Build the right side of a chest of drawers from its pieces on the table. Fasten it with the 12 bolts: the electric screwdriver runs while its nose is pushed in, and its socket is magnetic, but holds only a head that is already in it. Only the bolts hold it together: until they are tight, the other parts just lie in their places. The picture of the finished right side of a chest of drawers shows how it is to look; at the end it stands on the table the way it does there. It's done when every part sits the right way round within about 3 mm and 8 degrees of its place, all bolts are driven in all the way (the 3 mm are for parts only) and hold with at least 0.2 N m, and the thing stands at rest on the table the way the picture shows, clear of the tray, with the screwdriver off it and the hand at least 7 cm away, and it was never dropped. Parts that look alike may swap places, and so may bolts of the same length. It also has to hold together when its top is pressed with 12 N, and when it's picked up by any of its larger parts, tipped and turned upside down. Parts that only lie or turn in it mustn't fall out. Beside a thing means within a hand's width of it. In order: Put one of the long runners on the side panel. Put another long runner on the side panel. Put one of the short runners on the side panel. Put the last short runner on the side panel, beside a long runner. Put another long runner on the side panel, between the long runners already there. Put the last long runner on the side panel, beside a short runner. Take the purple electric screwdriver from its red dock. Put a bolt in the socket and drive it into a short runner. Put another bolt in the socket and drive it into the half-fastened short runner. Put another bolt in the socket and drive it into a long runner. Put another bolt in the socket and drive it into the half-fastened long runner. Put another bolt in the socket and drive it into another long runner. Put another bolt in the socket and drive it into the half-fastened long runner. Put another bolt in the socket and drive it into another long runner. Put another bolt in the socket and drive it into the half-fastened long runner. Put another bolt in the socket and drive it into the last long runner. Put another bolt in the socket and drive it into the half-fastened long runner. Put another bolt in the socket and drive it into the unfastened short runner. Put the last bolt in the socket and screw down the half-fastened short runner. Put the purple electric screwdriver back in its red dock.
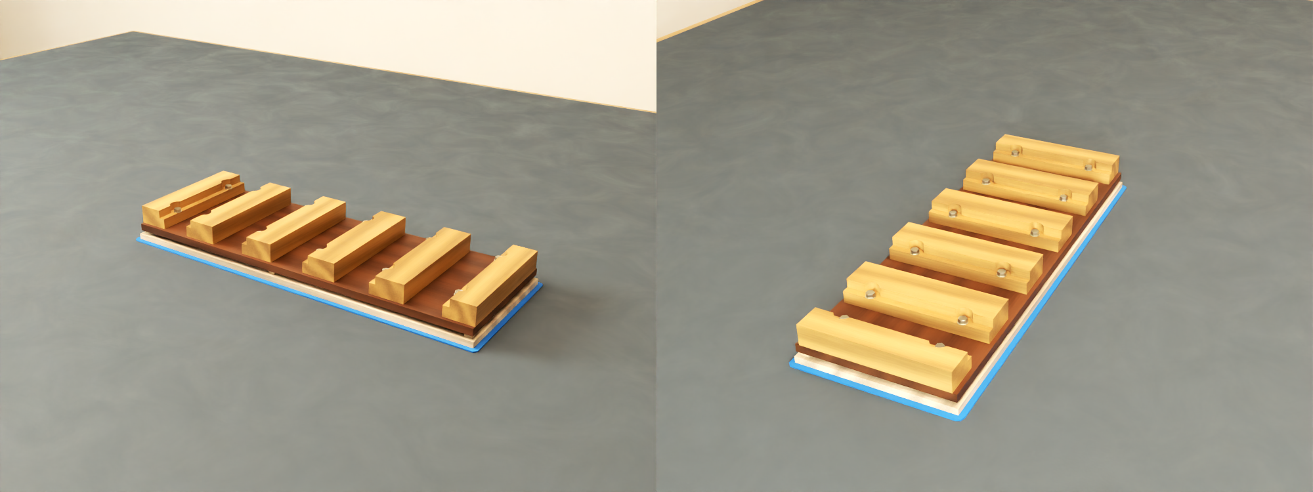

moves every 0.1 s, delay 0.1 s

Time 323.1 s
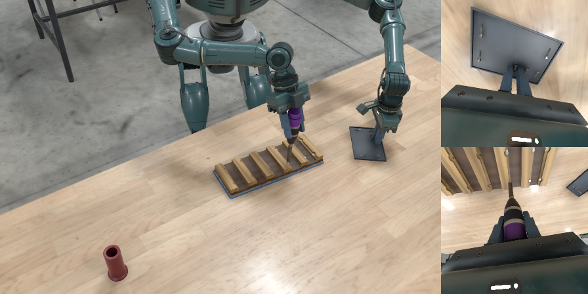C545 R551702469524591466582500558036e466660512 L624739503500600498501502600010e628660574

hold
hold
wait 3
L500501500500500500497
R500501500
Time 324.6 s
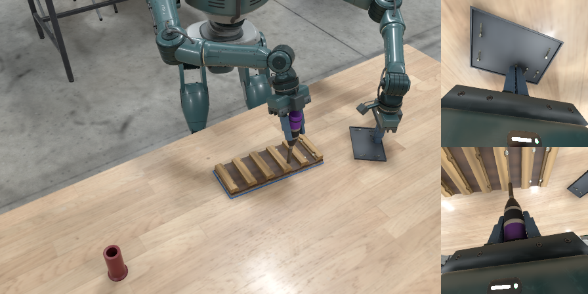C545 R551704469524591467582500558036e467660512 L624739503500600498501502600002e628660574

R500508500
hold
hold
R500506500
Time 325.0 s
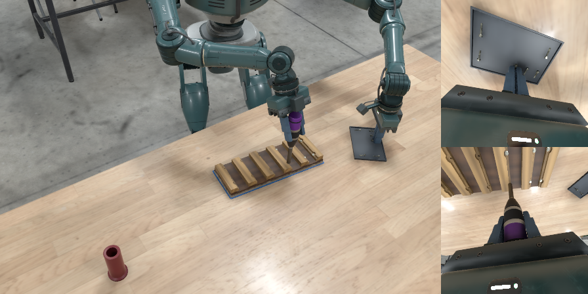C545 R551704469523591467582500558036e467661512 L624739503500600498501502600002e628660574

L500500500
R500507500 L500498500
L500494500
L499487499500500501500
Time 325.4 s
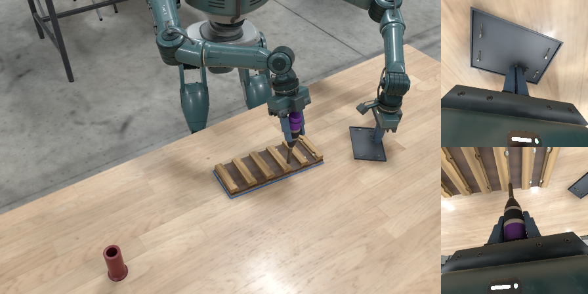C545 R551704469523591467582500558036e467661512 L624738503500600498501502600002e628660574

L497482498499500502500
L488481498499499507500e503491503
L476482498499498513500
L462484497498498520500
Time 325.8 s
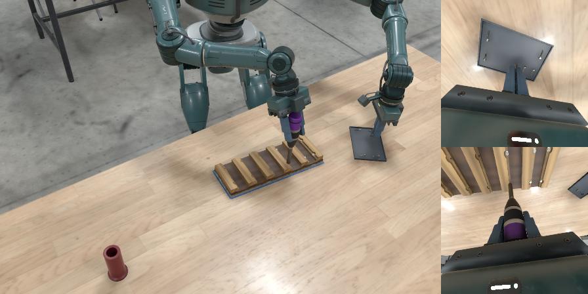C545 R551705469523591467582500558036e467660512 L620731503493600497500503600002e629658576

R500507500 L451487497497498526500
L444488496497497530500
L439489495497497532500
L437490494497497534500
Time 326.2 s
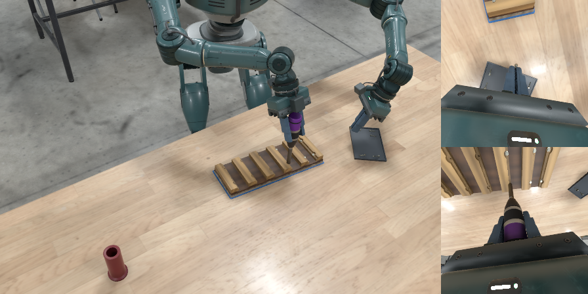C545 R551705469523591467582500558036e467660512 L600725502458590492495506600002e630660578

L438489495497497534500
L439487496498497534500
L439486496498498534500e490526498
R500507500 L440487495498498533500
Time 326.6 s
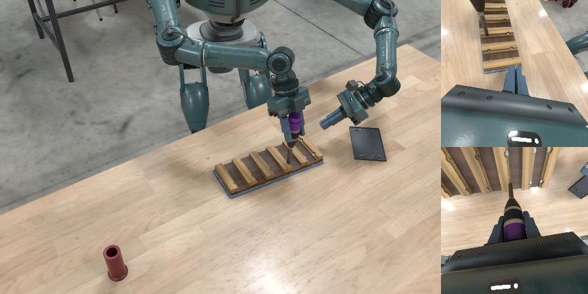C545 R551705469523591467582500558036e467660512 L573720500421560487488506599002e628669578

L443488495498498532500
L451490496499499529500
L461491496499499524500
L473494497499500517500
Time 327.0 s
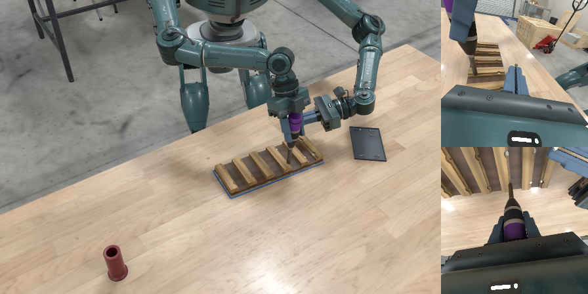C545 R551705469523591467582500558036e467661512 L551716498403521484484502599002e621682576

L484497498499500510500
L493499499
L498500500500500501500
R500506500
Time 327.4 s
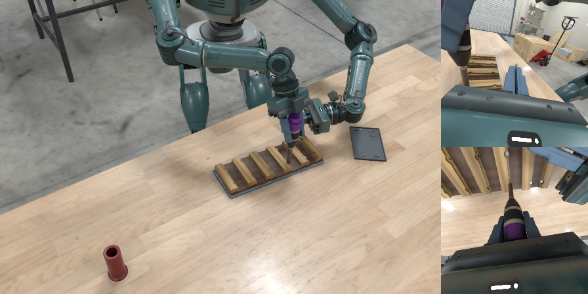C545 R551705469523591467582500558036e467661512 L545714497402508484484501599002e616688575

hold
R501507500
hold
hold
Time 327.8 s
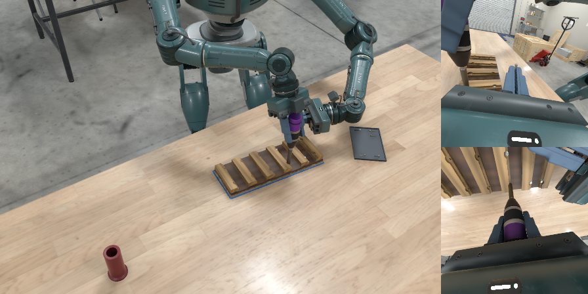C545 R551705469523592467582500558036e467661512 L545714497402508484484501599002e616688575

R500506500
hold
hold
R500507500
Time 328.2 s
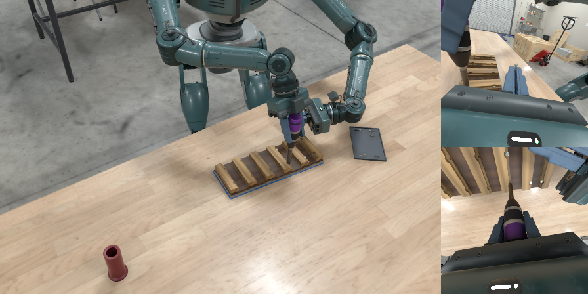C545 R551706469523591467582500558036e467661512 L545714497402508484484501599002e616688575

hold
hold
hold
hold
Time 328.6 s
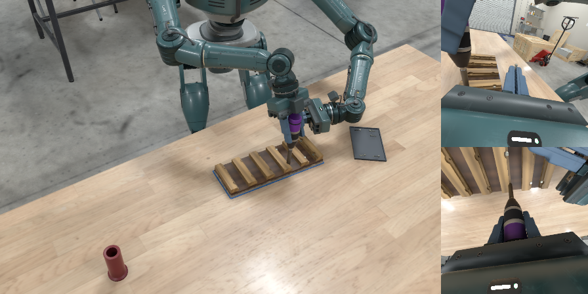C545 R551706469523591467582500558036e467661512 L545714497402508484484501599002e616688575

hold
hold
R500506500
hold
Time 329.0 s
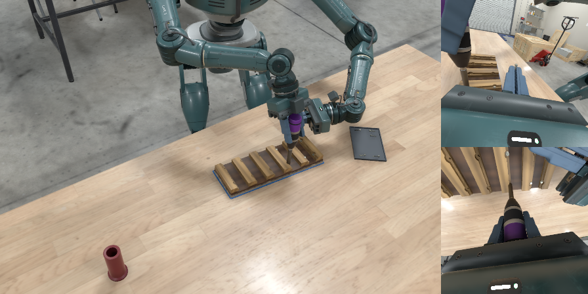C545 R552706469524592467581500558036e467661512 L545714497402508484484501599002e616688575

R500507500
hold
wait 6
R500505500 L496500499
R499502500 L491501499
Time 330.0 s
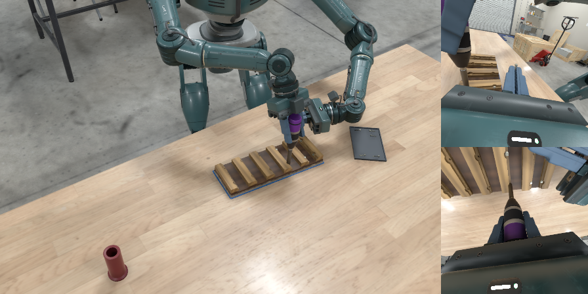C545 R551706469523591467582500558036e467661512 L545714497402508484484501599002e616688575

R499499500 L482502498
R500498500 L475504497
R500497500 L472504496
R500495500 L475503496
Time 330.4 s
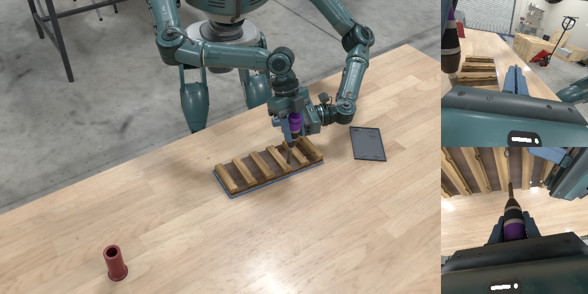C545 R551705469523592467582500558036e467660512 L537715496402508484484501599002e613690573

R500492500 L482502497e494501493
R500489500 L491500499
R500486500 L497499500
R501481500 L499500500
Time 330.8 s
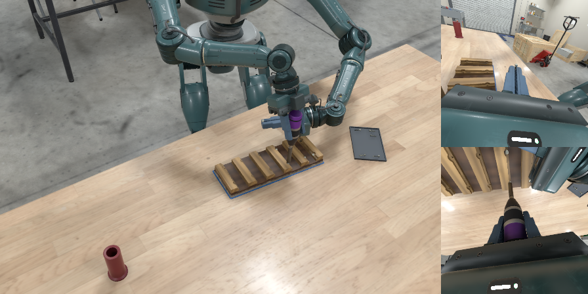C545 R551702469523592467582500558036e467659512 L530716495402508484484501599002e610691571

R499475503500501500500
R496472507
R489471512500502500500
R482472518500503500500e483492496
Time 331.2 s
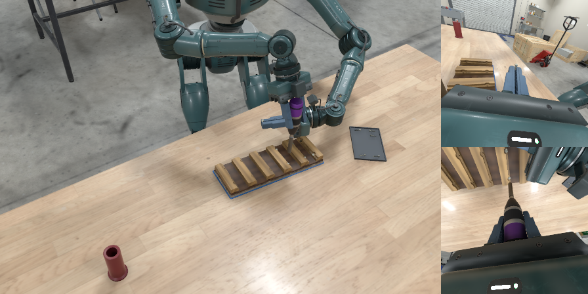C545 R550692470523592467582500557036e467655511 L530716495402508484484501599002e610691571

R477472526500504500500
R473472533500506500500
R472475534501506501500
R474480532501505501500
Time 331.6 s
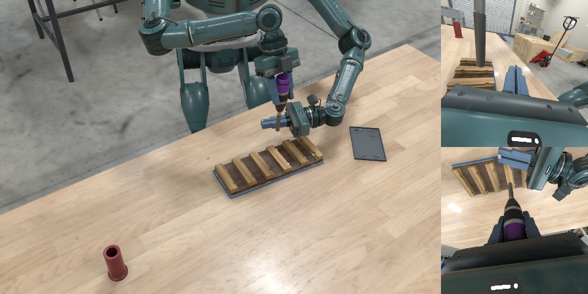C545 R540680482521591465586500551036e457651509 L530716495402508484484501599002e610691571

R479487525500504500500
R485494519500503500500
R491499511
R497502505
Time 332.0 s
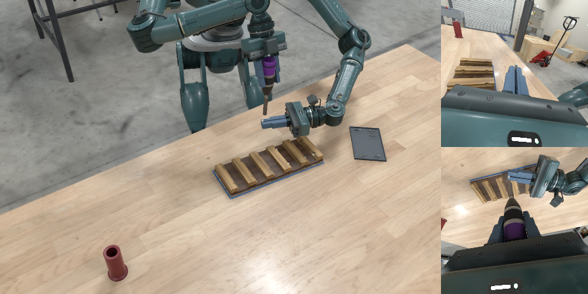C545 R532676491519591464588500547036e450649509 L530716495402508484484501599002e610691571

R499503501
hold
hold
R500499501
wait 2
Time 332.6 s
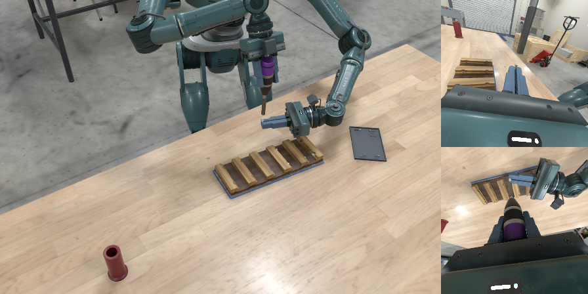C545 R532677492519592464589500546036e450649509 L530716495402508484484501599002e610691571

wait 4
R500501500
R500508500
R499515500
R499514501
R500508501 L500499500
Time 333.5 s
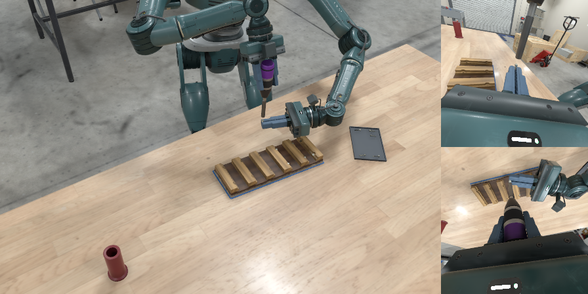C545 R532680492518592464589500546036e449651509 L530716495402508484484501599002e610691571

R500505501
R500504500
R499504500
R499504499
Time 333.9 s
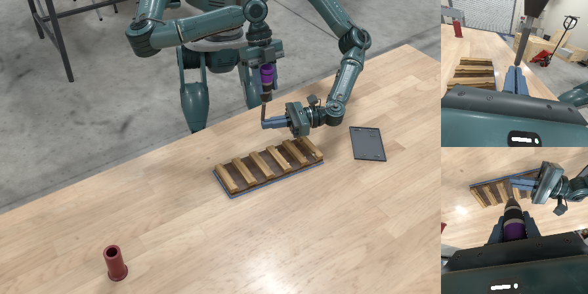C545 R532683492519592464589500547036e448653509 L530716495402509484484501599002e610691571

R499505499
R499505500
R500506500
hold
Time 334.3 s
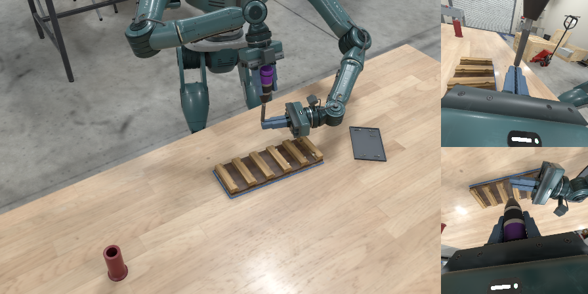C545 R532684492519591464589500546036e448653509 L530716495402509484484501599003e610690570

hold
R499503500
hold
hold
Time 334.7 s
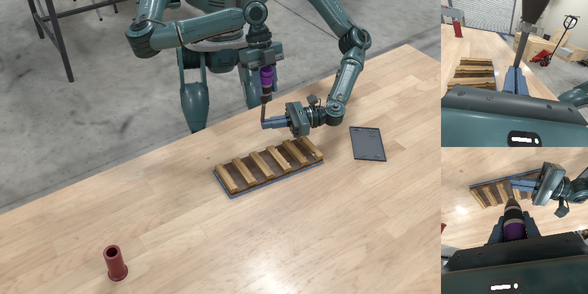C545 R532684492519591464588500547036e448653509 L530716495402509484484501599003e610690570

R500500501
R500498501
R500498500
R500499500
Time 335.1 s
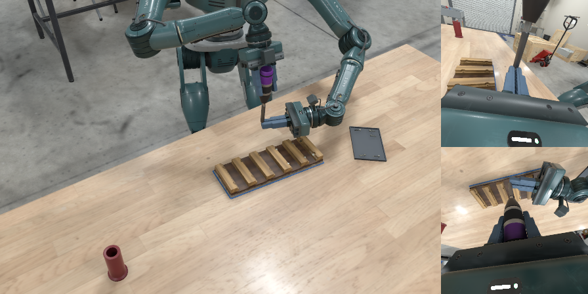C545 R532684492519591464589500546036e448653509 L530716495402508484484501599002e610690570

R500499500
hold
hold
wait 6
L500501500500500500514
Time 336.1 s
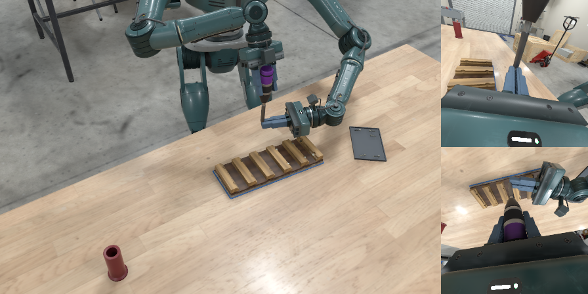C545 R532684492519592464589500546036e448653509 L530716495402508484484501599002e610690570

L500501500500500500510
hold
hold
R500497500 L502500501
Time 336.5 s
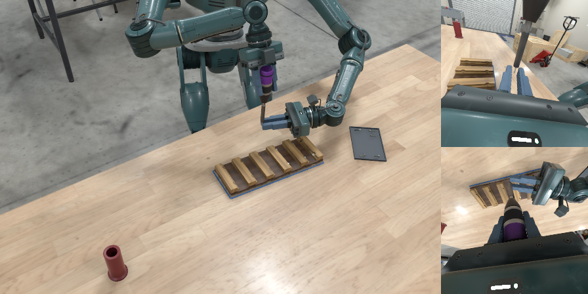C545 R532684492519592465589500546036e448653509 L530716495402508484484501599012e610691570

R500494500 L505499501
R500493499 L511499502500500499500
R499495495499499499500 L520501503500500495505
R498500489498498499500 L530503505499500490500
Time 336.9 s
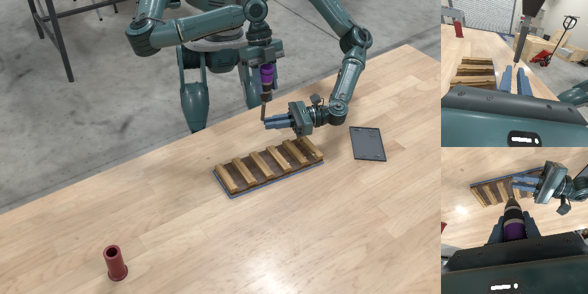C545 R532682491519592464588500547036e449652509 L533716496402509484484501599012e611690571

R496509481497497498500 L540504506499501485500
R495519477496496498500e488515502 L547505506499501479497
R495528478496496498500 L552507506499502474500
R496529482497497498500 L556508507499502471500
